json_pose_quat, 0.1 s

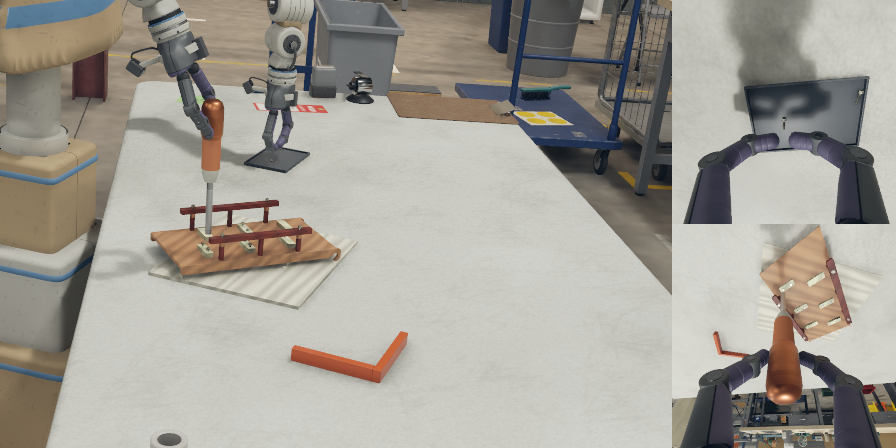R 441 -227 247, 44 7 -90, -13 99 2, 29, tips 0 -23 145, 0 22 145. L 370 358 32, 0 0 -100, 10 100 0, 9, tips 0 13 130, 0 -12 131. Base. Camera 1030 -1779 739, -22 91 -36, 96 27 9
{"right": {"position": [0.441, -0.227, 0.247], "rotation": [0.226, -0.064, 0.972, 0.023], "gripper": 0.029, "thumb": [0.000, -0.023, 0.145], "index": [0.000, 0.022, 0.145]}, "left": {"position": [0.370, 0.358, 0.032], "rotation": [0.001, 0.048, 0.999, -0.001], "gripper": 0.009, "thumb": [0.000, 0.013, 0.130], "index": [0.000, -0.012, 0.131]}, "base": [0.000, 0.000, 0.000]}

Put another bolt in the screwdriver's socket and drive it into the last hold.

{"right": {"position": [0.441, -0.228, 0.247], "gripper": 0.014, "thumb": [0.000, 0.000, 0.136], "index": [0.000, -0.009, 0.131]}, "left": {"position": [0.370, 0.358, 0.030], "rotation": [0.000, 0.105, 0.994, -0.001], "index": [0.000, -0.013, 0.131]}}
